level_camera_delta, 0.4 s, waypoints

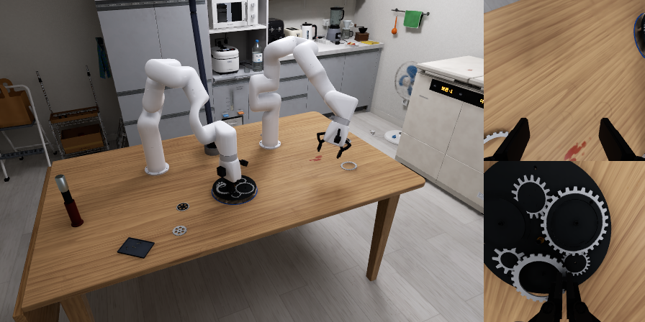R -75 835 1163, 0 100 -1, 71 -1 -71, 5. L 402 786 1361, -33 91 -26, -93 -27 25, 89. Camera 902, -1 52 86, 100 3 0

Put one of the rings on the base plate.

R500499500501500500496 L540520510497555473500
